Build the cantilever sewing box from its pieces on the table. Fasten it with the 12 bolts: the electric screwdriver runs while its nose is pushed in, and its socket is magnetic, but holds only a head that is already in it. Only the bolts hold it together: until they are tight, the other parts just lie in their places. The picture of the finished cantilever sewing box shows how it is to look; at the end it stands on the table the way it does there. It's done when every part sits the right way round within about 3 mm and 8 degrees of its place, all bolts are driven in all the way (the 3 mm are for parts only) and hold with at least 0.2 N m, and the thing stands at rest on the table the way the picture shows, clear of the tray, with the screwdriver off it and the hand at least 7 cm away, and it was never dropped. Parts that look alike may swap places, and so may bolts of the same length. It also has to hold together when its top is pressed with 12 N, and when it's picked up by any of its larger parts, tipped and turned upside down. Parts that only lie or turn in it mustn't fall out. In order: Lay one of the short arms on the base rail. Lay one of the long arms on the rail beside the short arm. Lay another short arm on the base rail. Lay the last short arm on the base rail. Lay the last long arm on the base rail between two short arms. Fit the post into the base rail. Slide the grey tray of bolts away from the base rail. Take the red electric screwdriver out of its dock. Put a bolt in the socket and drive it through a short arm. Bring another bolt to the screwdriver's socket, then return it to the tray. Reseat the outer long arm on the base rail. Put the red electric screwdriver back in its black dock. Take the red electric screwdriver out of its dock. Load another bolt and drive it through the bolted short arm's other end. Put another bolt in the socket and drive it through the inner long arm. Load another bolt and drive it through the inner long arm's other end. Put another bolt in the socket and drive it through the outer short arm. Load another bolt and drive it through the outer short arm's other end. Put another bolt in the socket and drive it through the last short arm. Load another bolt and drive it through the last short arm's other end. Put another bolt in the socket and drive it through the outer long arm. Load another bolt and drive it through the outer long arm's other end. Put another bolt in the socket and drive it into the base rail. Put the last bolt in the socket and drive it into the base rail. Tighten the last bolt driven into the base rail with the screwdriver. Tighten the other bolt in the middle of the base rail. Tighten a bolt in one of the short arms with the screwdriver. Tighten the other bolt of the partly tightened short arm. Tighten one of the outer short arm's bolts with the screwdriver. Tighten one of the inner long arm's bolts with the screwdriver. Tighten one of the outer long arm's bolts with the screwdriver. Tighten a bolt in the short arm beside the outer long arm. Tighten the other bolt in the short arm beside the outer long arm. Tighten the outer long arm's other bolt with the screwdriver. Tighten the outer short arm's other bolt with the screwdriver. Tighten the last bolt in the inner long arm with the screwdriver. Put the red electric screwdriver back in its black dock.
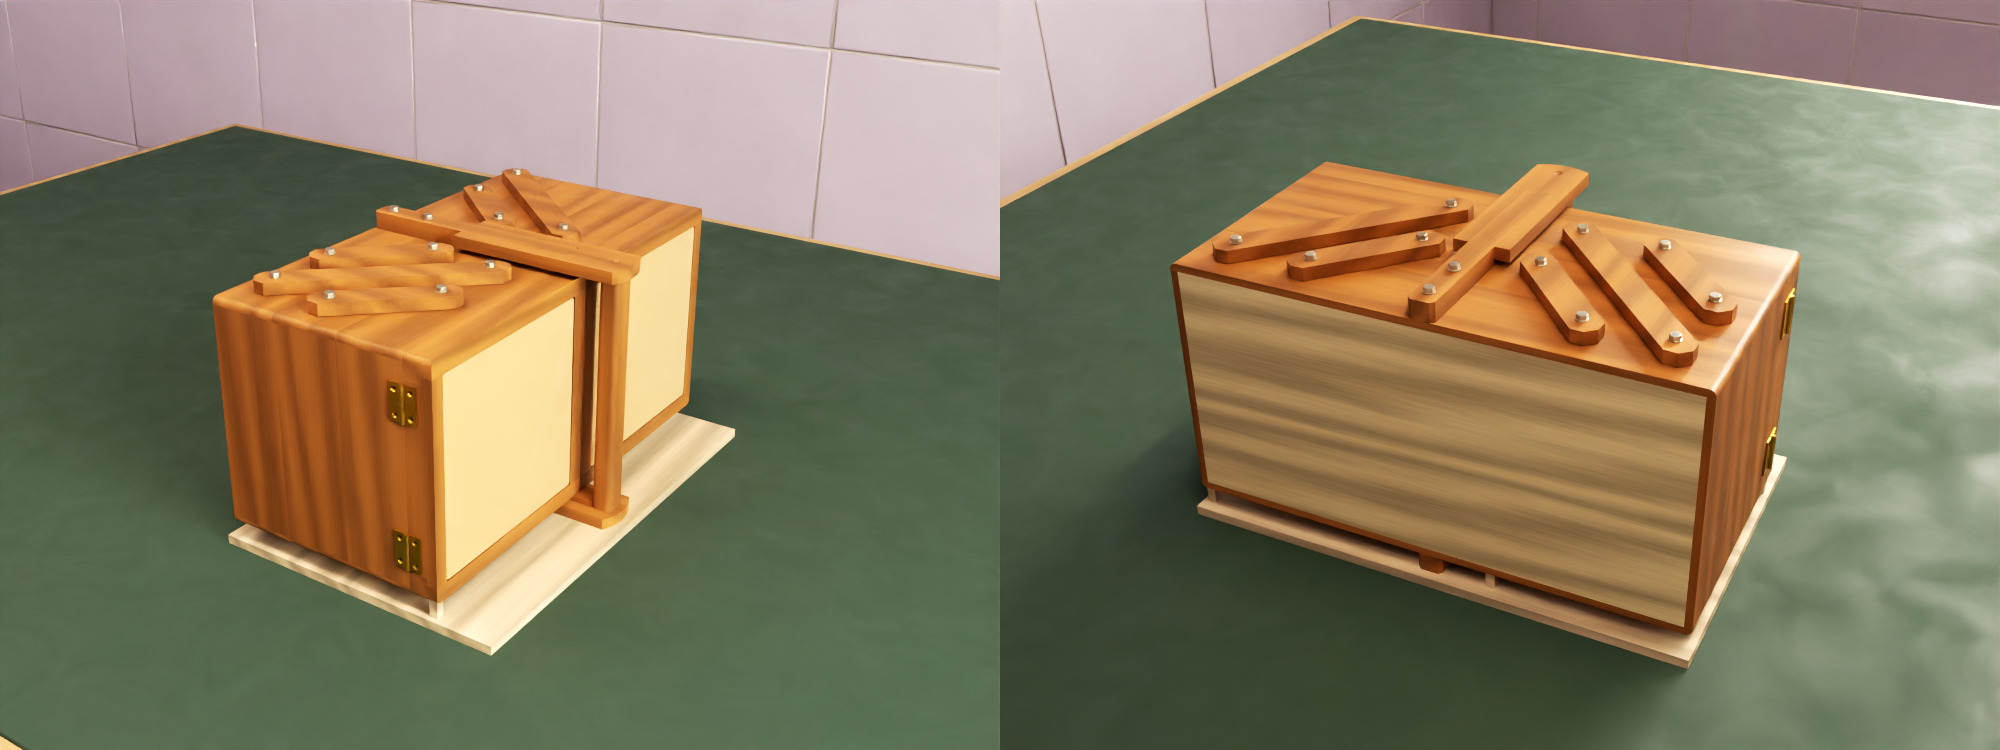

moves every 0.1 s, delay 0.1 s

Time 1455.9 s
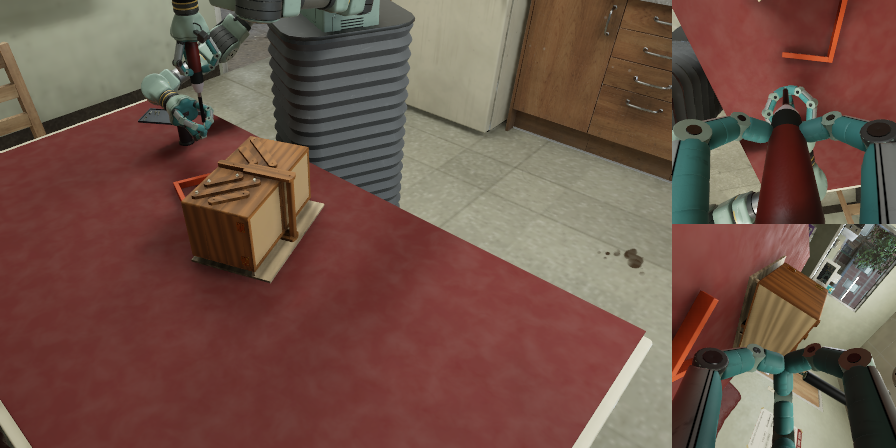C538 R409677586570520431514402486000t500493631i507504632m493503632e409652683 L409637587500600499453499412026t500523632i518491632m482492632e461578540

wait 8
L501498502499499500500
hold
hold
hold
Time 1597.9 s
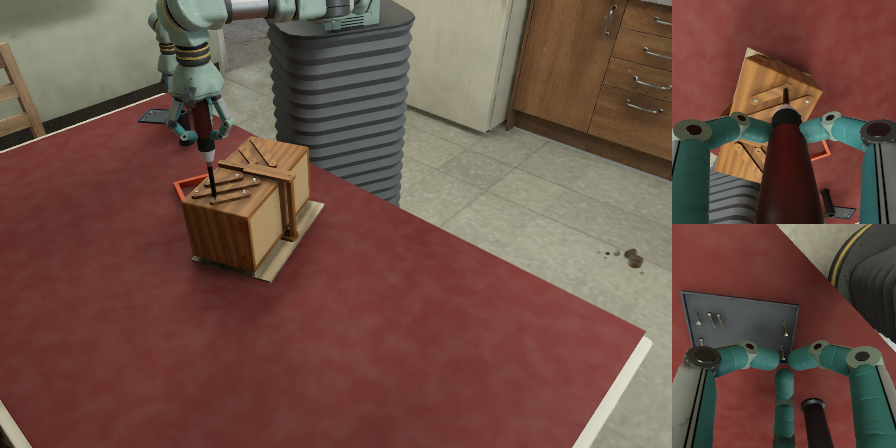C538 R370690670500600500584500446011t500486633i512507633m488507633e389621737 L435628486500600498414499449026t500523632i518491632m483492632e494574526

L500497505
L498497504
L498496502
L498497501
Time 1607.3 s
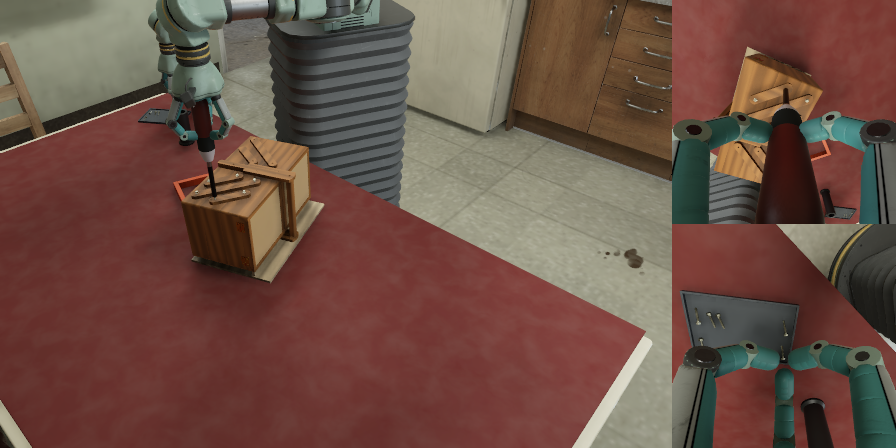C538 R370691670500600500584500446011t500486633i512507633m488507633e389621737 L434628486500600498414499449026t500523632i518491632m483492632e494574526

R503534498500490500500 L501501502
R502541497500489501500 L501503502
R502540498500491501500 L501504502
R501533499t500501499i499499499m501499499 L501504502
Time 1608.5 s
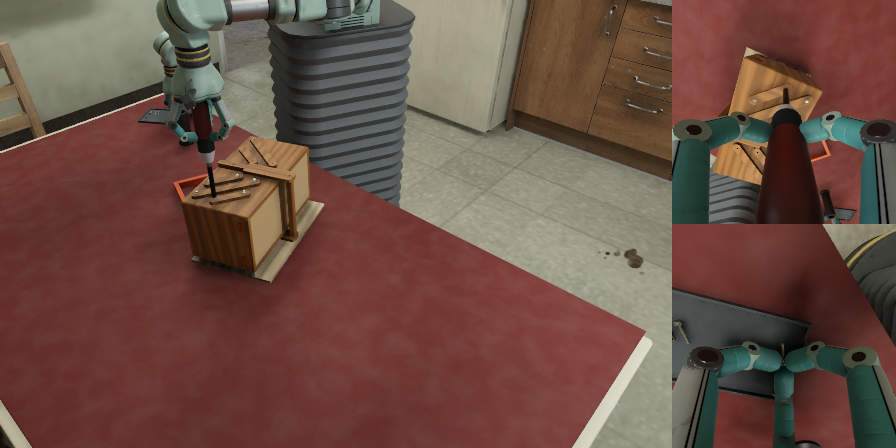C538 R370708669500600500591500458006t500489632i509505632m490506632e391630733 L434629486500600498414499449026t500523632i518491632m483492632e494574526

R500499501t500504497m506497496 L501498501500500500500
Rt500503499
Ri496498498m504498498
Rt500504498i495497497m505497497 L501499502
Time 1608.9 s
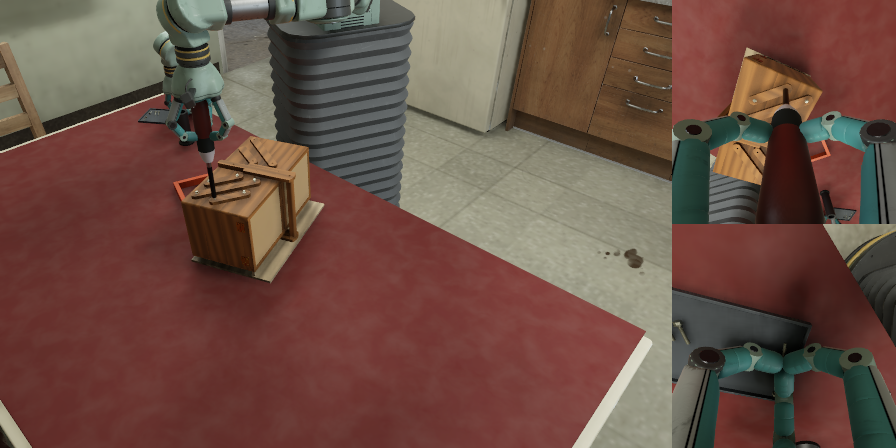C538 R370708669500600500591500458001t500491631i507504631m493505631e391630733 L434629486500600498414499449026t500523632i518491632m483492632e494574526

Ri494497496
R501499501
hold
Ri495497497
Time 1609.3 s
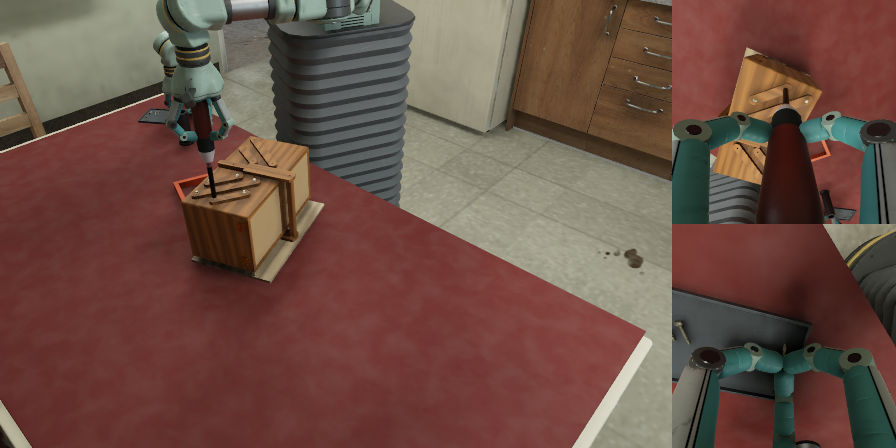C538 R370708669500600500591500458001t500491632i507504631m493504631e391630733 L434629486500600498414499449026t500523632i518491632m483492632e494574526

Rt500503498i495498497m504497497
Ri496498497
R501498500m504498498 L501502501
L501504501
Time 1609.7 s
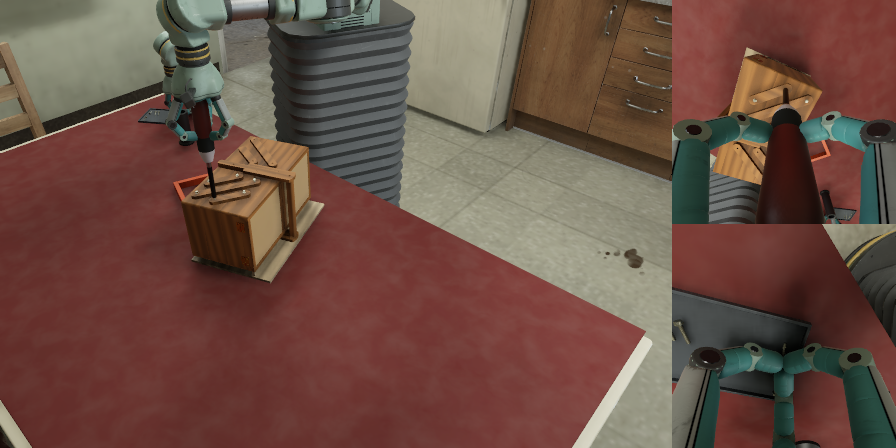C538 R370708669500600500591500458001t500491632i507504631m492504631e391630733 L434629486500600498414499449026t500523632i518491632m483492632e494574526

R502499500 L502505501501500500500
R501500500t500502499i496499498m503498498
R501501500i497499498
R500501501m503499498
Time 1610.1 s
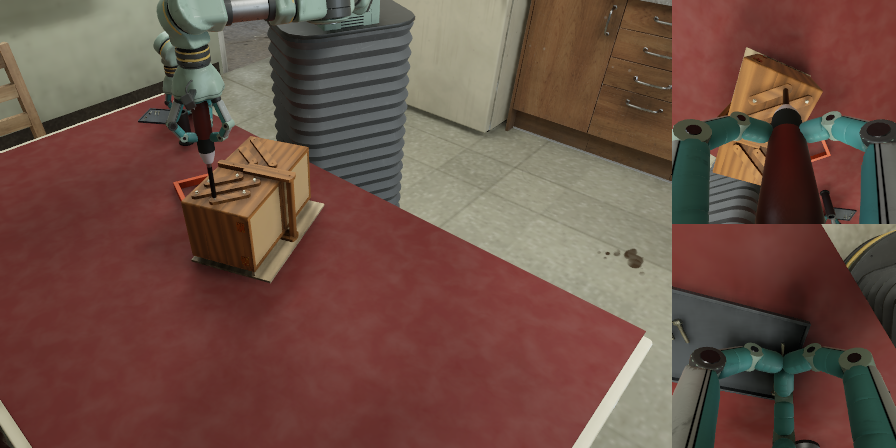C538 R371708668500600500591500458001t500491632i507503631m492504632e391630733 L434630486500600498414499449026t500523632i518491632m483492632e494575526

R497501502 L501503502
R494500504
R490500506
R487500508t500501500i498499499m502499499
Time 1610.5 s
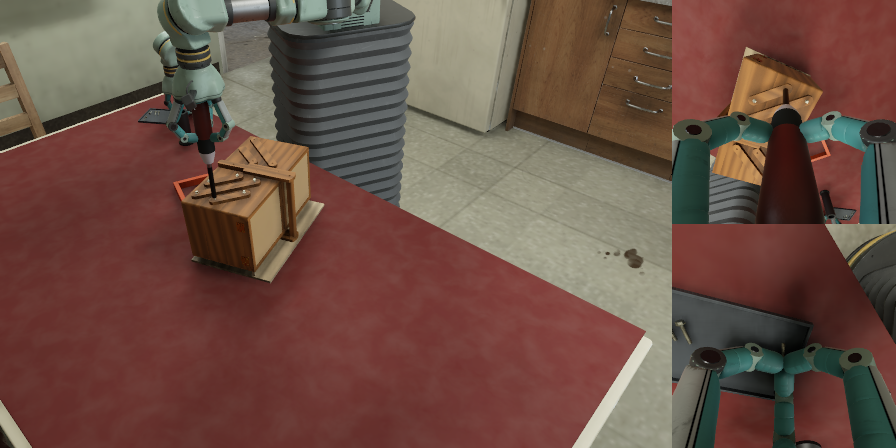C538 R369708669500600500591500458001t500491631i507504631m492505632e391630733 L434630486499600498414499448026t500523632i518491632m483492632e494575526

R486500509i499500500m501500500
R486500509t500499500i501500500m499500500
R489499507t500498500i502501500m498501500
R493497505t500499500i501500500m500500499 L501502501
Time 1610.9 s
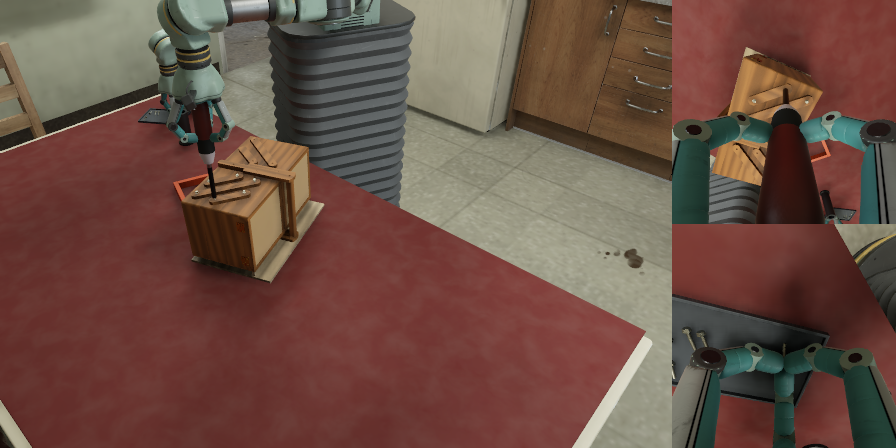C538 R366708671500600500591500458002t500491632i507504631m492505632e391629734 L434630486500600498414499448026t500523632i518491632m483492632e494575526

R497489503t500499500i501501500m499501500
R500480501500502500500t500498500i503502500m498501500 L501502502
R500476500500507500500t500497501i504502501m497502501 L501502502
R500478500501514501500
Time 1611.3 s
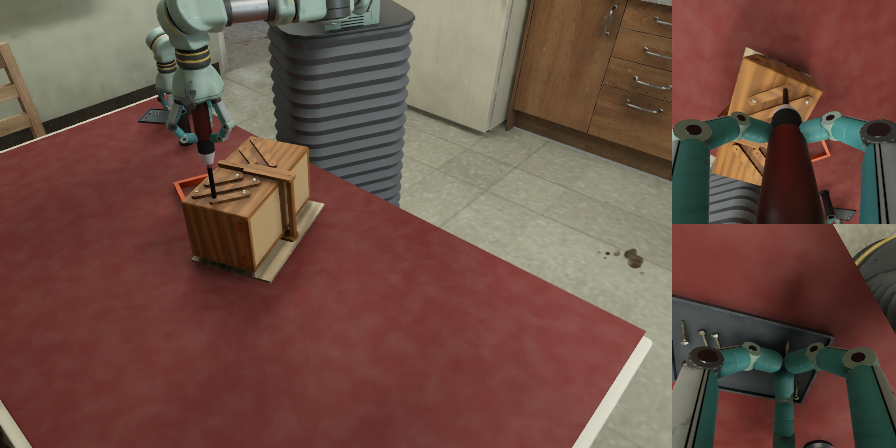C538 R364704672500600500590500456007t500488632i510506631m490506632e390627735 L434630486500600498414499448026t500523632i518491631m483492632e494575526

R499482499502520501500
R498485499503524501500i501501501 L501502501
R498488499503526501500t500499500
R498489500503526501500
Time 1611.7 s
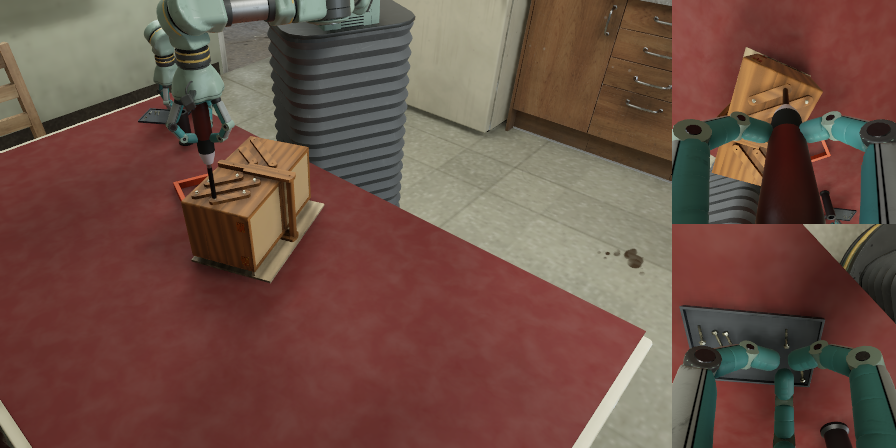C538 R364700671499600502580502440011t500487632i511507632m489507632e390626734 L434630486500600498414499448026t500523632i518491631m483492632e494575526

R499489500502527501500
R499489500502527501500
R499489500502527502500 L502502502
R499489500503527502500
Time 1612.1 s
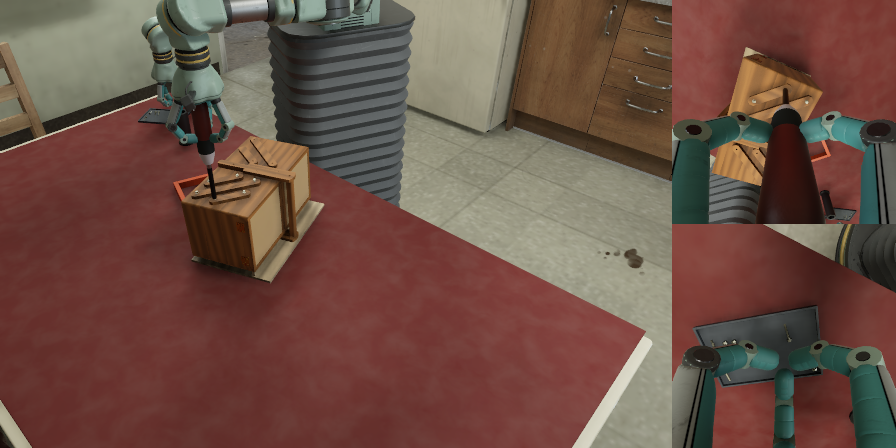C538 R363697671499600505561504421011t500486632i512507632m489507632e389625733 L434630486500600498414499448026t500523632i518491631m483492632e494575526

R499489499503527502500
R499488499502527502500
R499489499502527502500 L501500502
R499489500502526502500 L501499502
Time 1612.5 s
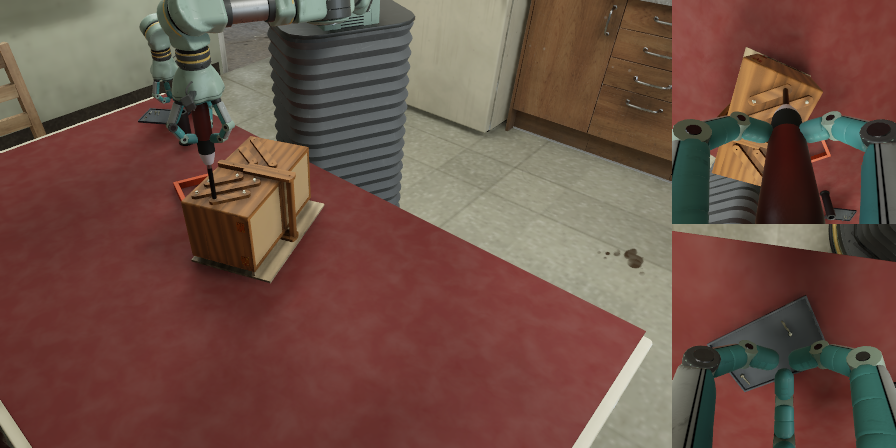C538 R363694671499600508536508407011t500486632i512507632m489507632e389625732 L434630486500600498414499448026t500523632i518491631m483492632e494575526

R500490500502523502500e497496493 L501498502
R500492500502519502500e496492494 L501497501
R500494500501513502500
hold
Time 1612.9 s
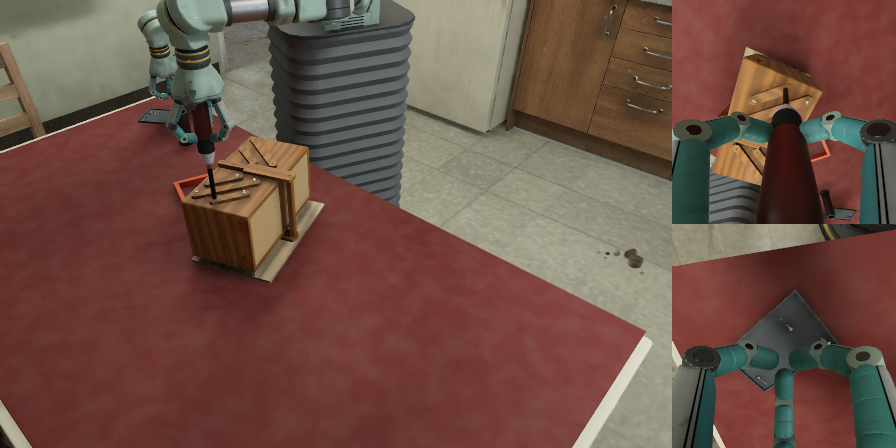C538 R363691671499599510513510401011t500486632i512507632m489507632e388624730 L434630486500600498414499448026t500523632i518491632m483492632e494575526

hold
R501498502500501500500
hold
hold
hold
